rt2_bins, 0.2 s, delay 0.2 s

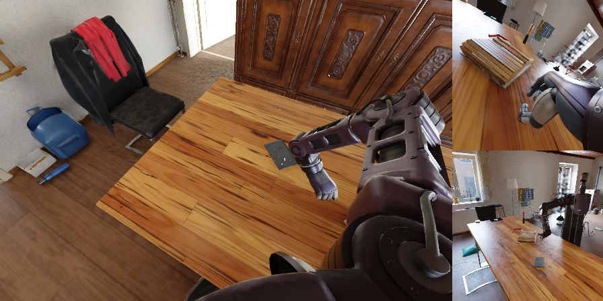R 245 -452 111, -15 -21 -96, -98 -5 17, 9, tips 15 24 91, 14 55 92, 6 37 62, -9 34 55, -18 33 50. Base. Head -24 53. Camera 118 -34 735, 55 -24 -80, -41 -91 0

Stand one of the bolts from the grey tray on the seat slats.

0 130 127 128 119 123 120 228 128 128 128 128 128 128 128 128 128 128 128 128 128 128 128 128 128 128 128 128
